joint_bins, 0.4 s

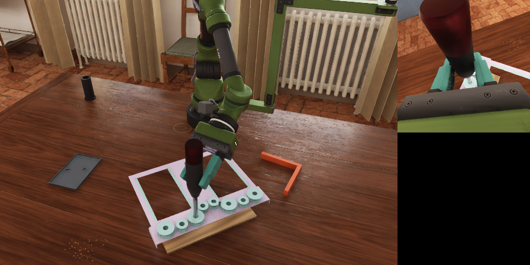R joints -14 22 18 110 -109 47 -75, 525 151 964, 84 -18 -51, -20 -98 1, 38. Camera 1028 359 1478, -76 -30 -58, -35 93 -1

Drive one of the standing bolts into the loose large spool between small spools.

128 129 128 128 126 128 130 76
